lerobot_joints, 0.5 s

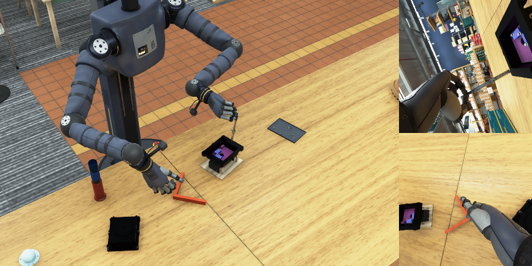R joints 41 54 -30 77 85 -83 46, 554 -344 136, -30 72 -62, 75 -23 -62, 0, tips 65 96 80, 23 80 105, 5 84 111, -13 79 106, -32 68 91. L joints 68 15 -91 101 -17 -86 20, 620 9 227, 78 56 -26, -61 77 -18, 0, tips 18 -40 106, 19 -55 107, 6 -45 63, -10 -43 56, -22 -42 51. Torso joints 680. Base. Camera 1418 -1171 1415, -48 56 -67, 76 65 -1
{"right_j1.pos": 41.2, "right_j2.pos": 53.8, "right_j3.pos": -30.4, "right_j4.pos": 76.5, "right_j5.pos": 85.0, "right_j6.pos": -82.9, "right_j7.pos": 46.5, "right_grip.pos": 0, "right_thumb_x.pos": 64.8, "right_thumb_y.pos": 95.9, "right_thumb_z.pos": 79.8, "right_index_x.pos": 23.2, "right_index_y.pos": 80.3, "right_index_z.pos": 104.7, "right_middle_x.pos": 4.5, "right_middle_y.pos": 84.0, "right_middle_z.pos": 110.8, "right_ring_x.pos": -12.8, "right_ring_y.pos": 78.5, "right_ring_z.pos": 105.6, "right_little_x.pos": -31.5, "right_little_y.pos": 68.4, "right_little_z.pos": 90.7, "left_j1.pos": 67.6, "left_j2.pos": 15.2, "left_j3.pos": -91.1, "left_j4.pos": 101.2, "left_j5.pos": -16.8, "left_j6.pos": -85.6, "left_j7.pos": 19.7, "left_grip.pos": 0, "left_thumb_x.pos": 17.9, "left_thumb_y.pos": -40.1, "left_thumb_z.pos": 105.7, "left_index_x.pos": 19.3, "left_index_y.pos": -54.5, "left_index_z.pos": 107.1, "left_middle_x.pos": 6.3, "left_middle_y.pos": -45.2, "left_middle_z.pos": 62.8, "left_ring_x.pos": -10.1, "left_ring_y.pos": -42.8, "left_ring_z.pos": 55.9, "left_little_x.pos": -22.0, "left_little_y.pos": -42.3, "left_little_z.pos": 50.7, "t1.pos": 679.6, "forward.pos": 0.0, "left.pos": 0.0, "turn_left.pos": 0.0}

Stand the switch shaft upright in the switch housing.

{"right_j1.pos": 41.1, "right_j2.pos": 53.7, "right_j3.pos": -30.4, "right_j4.pos": 76.5, "right_j5.pos": 84.9, "right_j6.pos": -82.8, "right_j7.pos": 46.5, "right_grip.pos": 0, "right_thumb_x.pos": 64.8, "right_thumb_y.pos": 95.9, "right_thumb_z.pos": 79.7, "right_index_x.pos": 23.4, "right_index_y.pos": 80.2, "right_index_z.pos": 104.5, "right_middle_x.pos": 4.3, "right_middle_y.pos": 84.4, "right_middle_z.pos": 110.9, "right_ring_x.pos": -12.8, "right_ring_y.pos": 78.4, "right_ring_z.pos": 105.9, "right_little_x.pos": -31.5, "right_little_y.pos": 68.4, "right_little_z.pos": 90.6, "left_j1.pos": 69.9, "left_j2.pos": 8.2, "left_j3.pos": -96.0, "left_j4.pos": 96.1, "left_j5.pos": -13.9, "left_j6.pos": -76.8, "left_j7.pos": 10.9, "left_grip.pos": 0, "left_thumb_x.pos": 20.1, "left_thumb_y.pos": -54.7, "left_thumb_z.pos": 95.7, "left_index_x.pos": 22.3, "left_index_y.pos": -40.1, "left_index_z.pos": 97.9, "left_middle_x.pos": 6.3, "left_middle_y.pos": -45.3, "left_middle_z.pos": 62.8, "left_ring_x.pos": -10.1, "left_ring_y.pos": -42.7, "left_ring_z.pos": 56.1, "left_little_x.pos": -21.6, "left_little_y.pos": -42.3, "left_little_z.pos": 50.5, "t1.pos": 680.8, "forward.pos": 0.0, "left.pos": 0.0, "turn_left.pos": 0.0}
